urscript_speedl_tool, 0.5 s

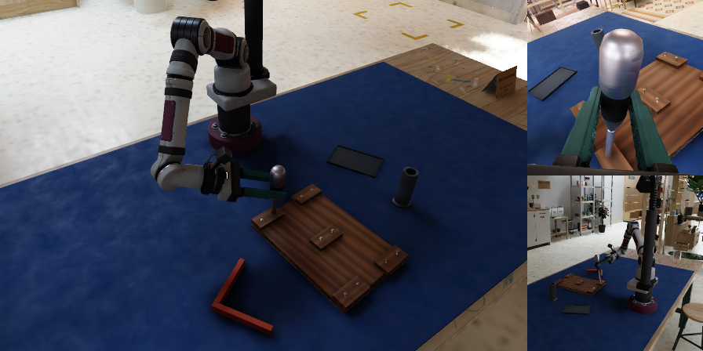R 39 593 654, 93 31 18, 8 31 -95, 29. Camera 741, 0 65 76, 100 -1 0

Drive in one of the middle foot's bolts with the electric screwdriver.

speedl(in_tool([0.051, 0.024, 0.004, 0.00, 0.01, 0.16]), a=5)
rq_move(255)
